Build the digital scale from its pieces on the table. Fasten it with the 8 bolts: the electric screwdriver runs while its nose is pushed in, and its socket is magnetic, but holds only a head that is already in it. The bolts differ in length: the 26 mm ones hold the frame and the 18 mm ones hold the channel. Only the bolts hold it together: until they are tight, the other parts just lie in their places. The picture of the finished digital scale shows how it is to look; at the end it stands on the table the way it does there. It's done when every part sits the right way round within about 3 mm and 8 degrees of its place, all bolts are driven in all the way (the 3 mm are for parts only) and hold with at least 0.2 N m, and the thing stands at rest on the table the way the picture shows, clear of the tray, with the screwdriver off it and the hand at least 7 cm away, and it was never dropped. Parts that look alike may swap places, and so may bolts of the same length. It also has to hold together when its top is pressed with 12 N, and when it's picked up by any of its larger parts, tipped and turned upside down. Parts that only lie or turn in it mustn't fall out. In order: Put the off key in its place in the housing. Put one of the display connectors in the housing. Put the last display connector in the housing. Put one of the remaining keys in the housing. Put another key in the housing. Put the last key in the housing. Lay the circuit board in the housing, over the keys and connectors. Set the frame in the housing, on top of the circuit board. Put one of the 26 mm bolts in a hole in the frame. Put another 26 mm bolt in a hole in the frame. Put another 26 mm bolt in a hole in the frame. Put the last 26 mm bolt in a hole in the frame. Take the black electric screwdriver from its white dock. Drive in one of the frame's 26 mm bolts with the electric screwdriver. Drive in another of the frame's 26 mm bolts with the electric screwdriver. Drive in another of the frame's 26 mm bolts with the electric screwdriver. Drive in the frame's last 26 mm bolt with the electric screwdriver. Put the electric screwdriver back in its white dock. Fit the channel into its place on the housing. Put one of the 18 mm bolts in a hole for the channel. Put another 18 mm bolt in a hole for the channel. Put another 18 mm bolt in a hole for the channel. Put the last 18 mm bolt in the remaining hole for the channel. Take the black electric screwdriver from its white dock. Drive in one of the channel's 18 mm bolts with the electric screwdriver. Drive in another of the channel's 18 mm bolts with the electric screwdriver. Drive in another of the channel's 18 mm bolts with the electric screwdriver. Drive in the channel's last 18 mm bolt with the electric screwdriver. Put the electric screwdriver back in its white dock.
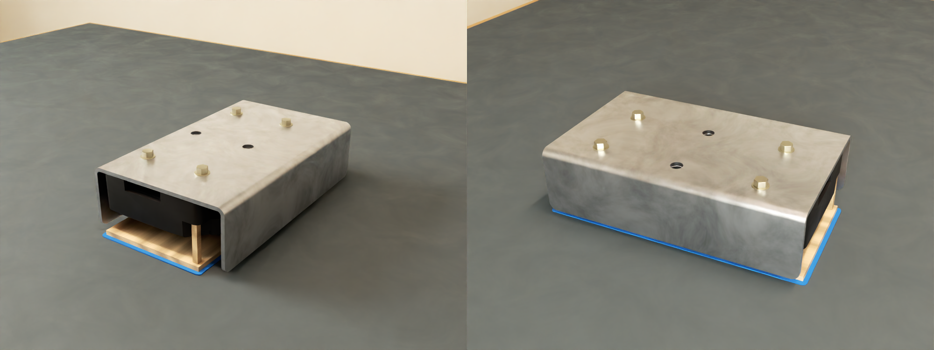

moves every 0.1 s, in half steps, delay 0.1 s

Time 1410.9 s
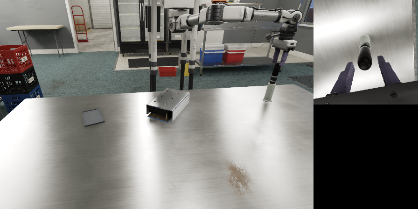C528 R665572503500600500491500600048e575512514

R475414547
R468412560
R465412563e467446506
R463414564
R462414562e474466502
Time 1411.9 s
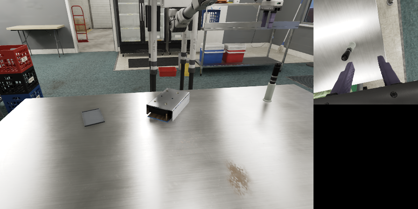C528 R649529530500600500491500600048e562490517

R497494504
hold
hold
hold
hold
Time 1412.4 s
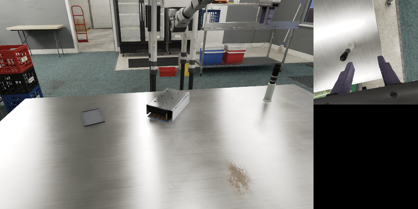C528 R648527532500600500491500600048e562490517

hold
hold
hold
hold
hold
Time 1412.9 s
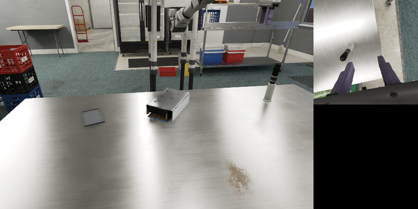C528 R648527532500600500491500600048e562490517

hold
hold
hold
hold
hold
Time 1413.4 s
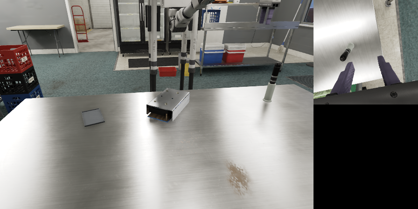C528 R648527532500600500491500600048e562490517

done
